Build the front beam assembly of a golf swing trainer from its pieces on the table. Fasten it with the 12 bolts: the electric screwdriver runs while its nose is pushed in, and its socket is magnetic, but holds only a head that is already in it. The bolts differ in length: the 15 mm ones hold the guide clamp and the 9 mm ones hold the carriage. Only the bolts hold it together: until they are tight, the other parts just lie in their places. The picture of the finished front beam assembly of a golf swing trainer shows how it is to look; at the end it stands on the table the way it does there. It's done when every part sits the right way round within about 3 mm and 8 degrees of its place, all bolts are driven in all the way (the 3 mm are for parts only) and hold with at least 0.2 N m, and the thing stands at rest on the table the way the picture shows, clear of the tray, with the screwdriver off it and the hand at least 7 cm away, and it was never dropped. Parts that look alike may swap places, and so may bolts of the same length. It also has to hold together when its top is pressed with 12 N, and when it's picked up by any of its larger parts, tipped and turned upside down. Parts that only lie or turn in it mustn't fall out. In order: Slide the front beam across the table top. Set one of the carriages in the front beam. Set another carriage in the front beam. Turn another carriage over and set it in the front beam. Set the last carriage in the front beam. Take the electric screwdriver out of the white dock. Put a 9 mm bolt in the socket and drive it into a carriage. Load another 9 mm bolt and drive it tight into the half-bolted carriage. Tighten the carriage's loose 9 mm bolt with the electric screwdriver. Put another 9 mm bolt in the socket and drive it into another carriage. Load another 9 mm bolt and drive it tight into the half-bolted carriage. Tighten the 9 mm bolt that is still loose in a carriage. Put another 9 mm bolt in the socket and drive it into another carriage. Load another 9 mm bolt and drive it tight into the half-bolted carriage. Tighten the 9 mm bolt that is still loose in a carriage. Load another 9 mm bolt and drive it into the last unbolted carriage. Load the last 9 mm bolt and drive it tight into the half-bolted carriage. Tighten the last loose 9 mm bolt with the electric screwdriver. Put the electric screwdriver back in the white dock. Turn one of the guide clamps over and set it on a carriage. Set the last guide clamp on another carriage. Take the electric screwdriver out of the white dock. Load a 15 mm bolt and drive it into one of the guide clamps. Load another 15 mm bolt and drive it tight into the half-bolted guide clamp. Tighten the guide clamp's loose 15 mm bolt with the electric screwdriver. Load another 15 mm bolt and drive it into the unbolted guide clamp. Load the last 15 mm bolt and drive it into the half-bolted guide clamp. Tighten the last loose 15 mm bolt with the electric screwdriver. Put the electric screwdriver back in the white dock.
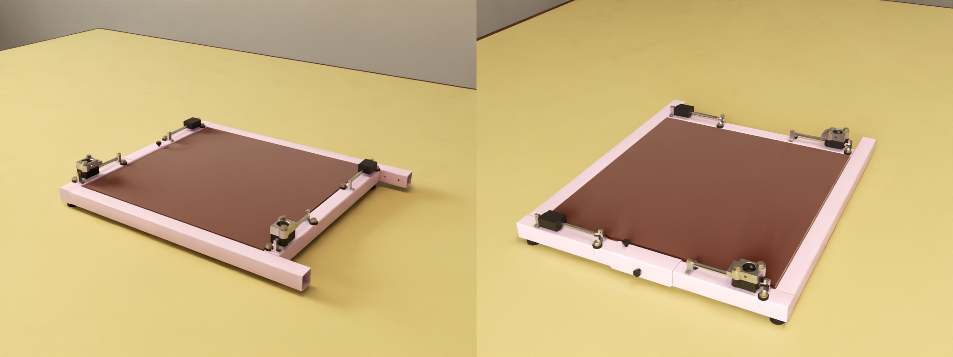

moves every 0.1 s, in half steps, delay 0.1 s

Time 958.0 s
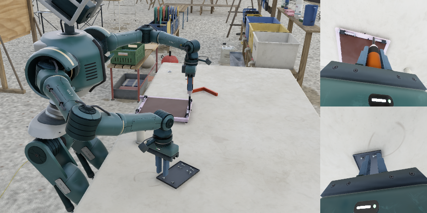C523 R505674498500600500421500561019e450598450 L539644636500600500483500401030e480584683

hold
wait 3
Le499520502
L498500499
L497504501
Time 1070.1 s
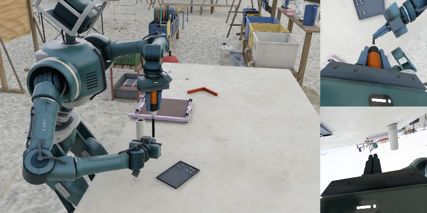C523 R495658530524524594403500525002e415632446 L495625531500600500406500466030e499579605

L501500498
L503502499500490500500
L501502498500462500500
L500500500500442500500
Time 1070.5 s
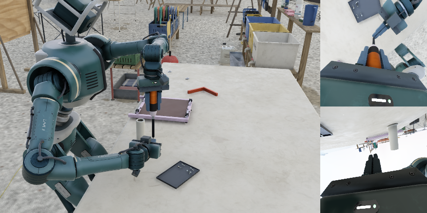C523 R495658530524524594403500525002e415632446 L495625530500600500405500468030e499578605

L498500499500436500500
L500500500500434500500
L501502498500434500500
L501500498500434500500
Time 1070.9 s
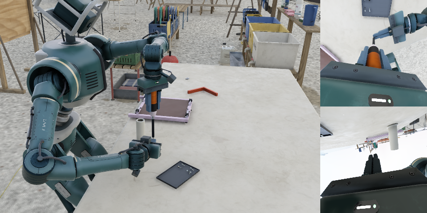C523 R495658530524524594403500525002e415632446 L495625530499600500435500424030e499577605

L498500499501434498500
L498500499499434497500
L499500497500434500500
L501500498500450500500
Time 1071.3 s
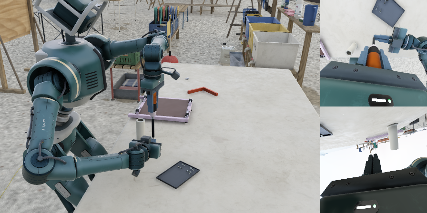C523 R495658530524524594403500525002e415632446 L495625530500600500473500404030e498575605

L500500500500484500500
L499500502500506500500
L500500500500508500500
L500500500
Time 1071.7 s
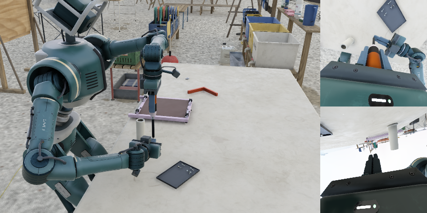C523 R495658530524524594403500525002e415632446 L495625530500600500484500401030e498575604

hold
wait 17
L500502500500502500500
L499500502500514500500
L499500502500526500500
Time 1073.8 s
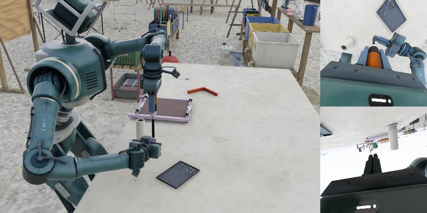C523 R495658530524524594403500525002e415632446 L495625530500600500482500402030e498575605

L499500502500532500500
L499500502500534500500
L498500499500534500500
L501500498500534500500
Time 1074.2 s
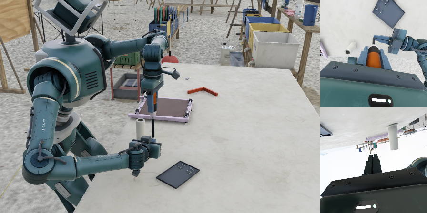C523 R495658530524524594403500525002e415632446 L495625530500600500459500409030e498576605

L501500498500534500500
L503502499500534500500
L504500502500534500500
L503500504500534500500
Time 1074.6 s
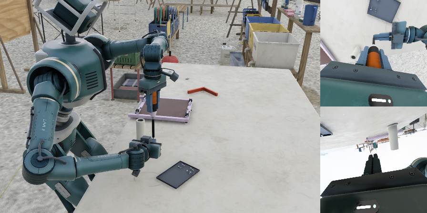C523 R495658530525524594403500525002e415632446 L495625530500600500437500422030e499577605

L500500504500534500500
L498500504501534498500
L496500503501534498500
L497500501503534499500
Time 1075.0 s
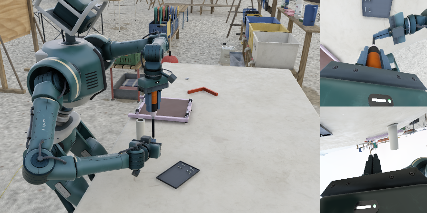C523 R495657530524524594403500525002e415632446 L495625530500600500419500441030e499578605

L498500499502534501500
L499500497502534501500
L502500496502534501500
L504500497500532500500
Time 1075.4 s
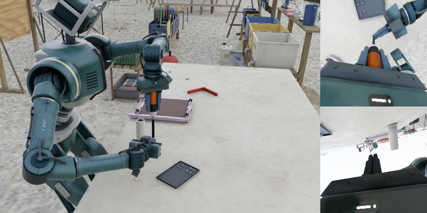C523 R495658530524524594403500525001e415632446 L495625530500600500407501463030e499579604

L502500501499520502500
L500500504500504500500
L498500504500476500500
L499500502500450500500
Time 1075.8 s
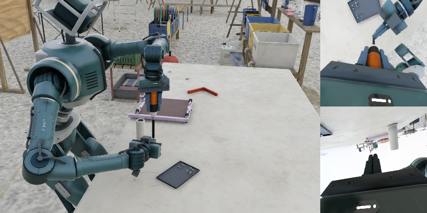C523 R495658530524524594403500525001e415632446 L495625530500600500404500472030e499579605

L500500500500436500500
L498502499503436499500
L498500499503434499500
L498500499500434500500
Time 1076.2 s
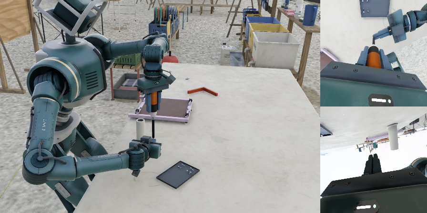C523 R495658530524524594403500525002e415632446 L495625530500600500426500433030e499577605

L500500500500434500500
L500500500500434500500
L499502497500434500500
L499500497500438500500
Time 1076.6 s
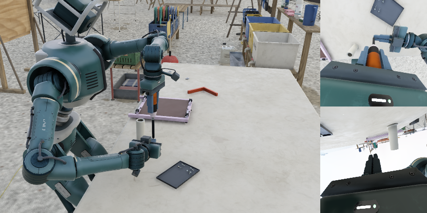C523 R495658530524524594403500525001e415632446 L495625530500600500467500406030e498576605

hold
L500500500500498500500
L500502500500510500500
hold
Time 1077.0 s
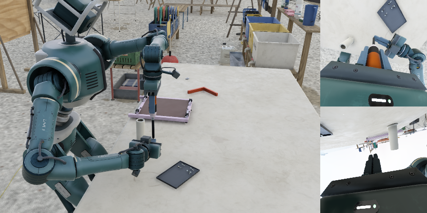C523 R495658530524524594403500525002e415632446 L495625530500600500485500401030e498575604

L500500500
hold
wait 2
Le498492504
hold
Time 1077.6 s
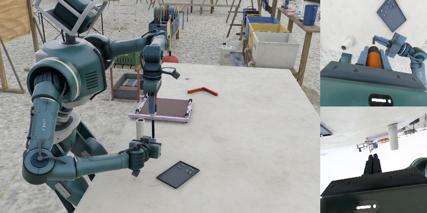C523 R495658530524524594403500525002e415632446 L495625530500600500483500401030e498575604

hold
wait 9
L500498500
R500500500500500500514 L500496500
R500500500500500500505
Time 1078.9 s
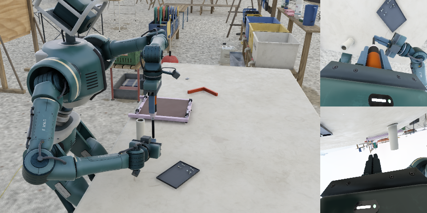C523 R495658530524524594403500525004e415632446 L495625530500600500483500401030e498574604

L500496500
L500492500
L498486499
L498480499
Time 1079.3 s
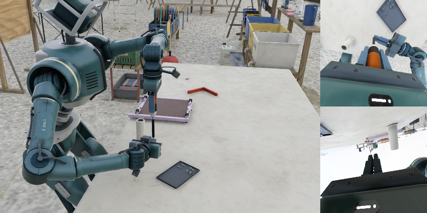C523 R495658530524524594403500525003e415632446 L495624530500600500483500401030e498573604

L500476500
L500478500
L500484500
L500490500
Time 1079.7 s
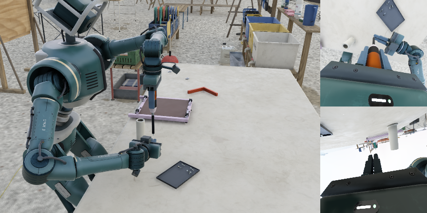C523 R495658530524524594403500525003e415632446 L495620530500600500483500401030e497571604

hold
hold
hold
hold
hold
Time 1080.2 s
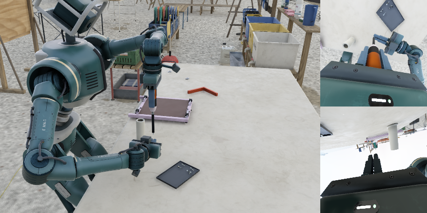C523 R495658530524524594403500525003e415632446 L495619530500600500483500401030e497571604

hold
hold
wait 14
R497498496 L500496500
R497496489 L501494503
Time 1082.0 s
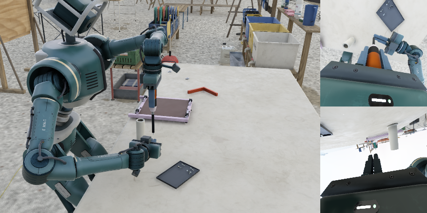C523 R495658529524524594403500525003e415632446 L495619530500600500483500401030e497571604

R496494482 L501492503
R494492477 L502490501
R494492474 L500492500
R491494475 L500494500
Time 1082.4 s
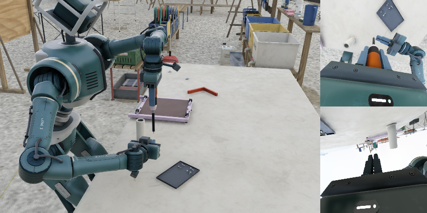C523 R494656525525524594403500525003e412629445 L495618530500600500483500401030e497570604

R493498483
R497498489
hold
hold
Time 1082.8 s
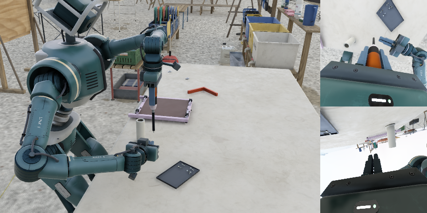C523 R493655522525524594403500525003e411627444 L495617530500600500483500401030e497570604

hold
hold
hold
hold
B500498500
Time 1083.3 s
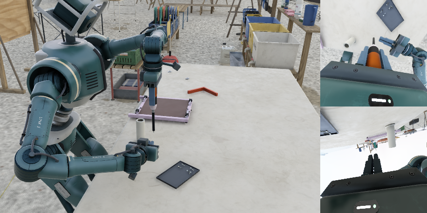C523 R493656522524524594403500525003e411628444 L495618530500600500483500401030e497570604

B500494500
L498498499 B500488500
B500481500
B501476500
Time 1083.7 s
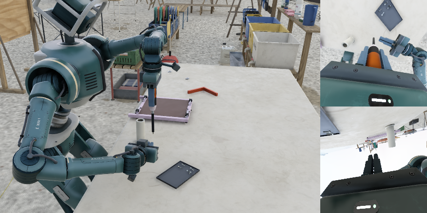C523 R492655518524524594403500525003e410628439 L494617526500600500483500401030e496570600

B501472499
B500468499
B500465500
B501464500
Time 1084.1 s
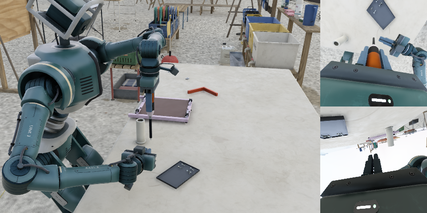C523 R490655504525524594403500525003e408628426 L492617512500600500483500401030e494570586

B501464499
B501465499
B500466500
B500469500
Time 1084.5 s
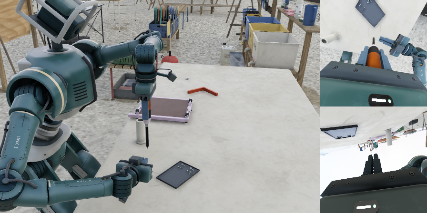C523 R488656489525524594403500525003e406628411 L490617497500600500483500401030e492570571

B500473500
B501477500
B501481500
B500487499
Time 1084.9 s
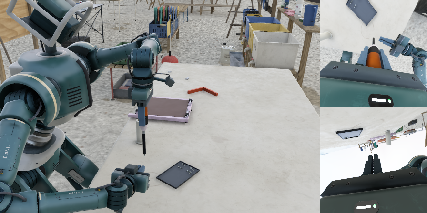C523 R486656478525524594403500525003e404628401 L488618486500600500483500401030e490570561

B500493499
R499500502
hold
hold
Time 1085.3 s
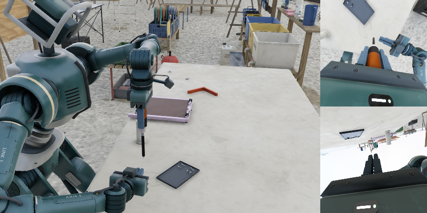C523 R486656477525524594403500526003e404628399 L488618485500600500483500401030e490570559

hold
hold
hold
hold
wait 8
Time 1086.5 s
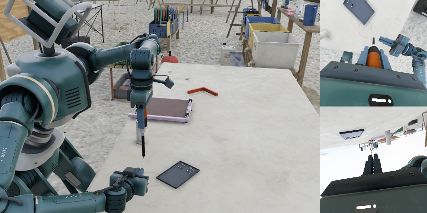C523 R486656477525524594403500526003e404628399 L488617485500600500483500401030e490570559

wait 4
R497500496496500500500 L502500505
R494498490488498498500 L505500516
R489494478475496496500 L513502534
R484492466460492494500 L522504553
R478492456447488492500 L527506572
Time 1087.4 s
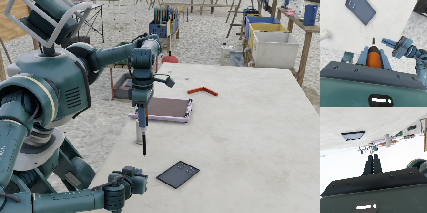C523 R484655473524536590403505523003e403620396 L490618490500600500483500401030e492571566

R475492450439486492500 L527506585
R470490445436482493500 L525504593
R468488442435480494500 L526506598
R467486439435476499500 L529508598
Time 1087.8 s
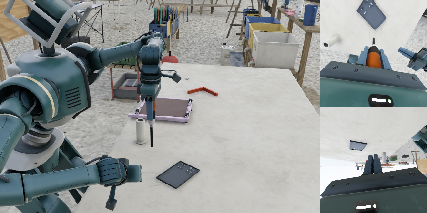C523 R478653463517571568402518506003e401608393 L496620508500600500483500401030e494573586

R467482439436476502500 L531510594
R467480439437474502500 L535508591
R470480438438472505500 L536508590
R473482445443474508500 L535506591
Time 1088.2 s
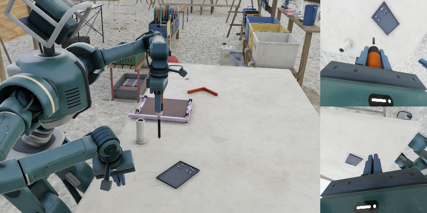C523 R471649449508595530403515480003e405606392 L503622529500600500483500401030e492577604

R476484455454478509500 L533506595
R480490469468484508500 L533504599
R488494484484490505500 L532504597
R494498494494494503500 L531506594
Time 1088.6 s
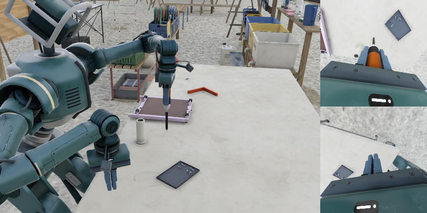C523 R467646441501600501406501465003e410607393 L510623549500600500483500401030e485581621

R498500499 L529506593
L523506592e458508557
L510504587
L490500581
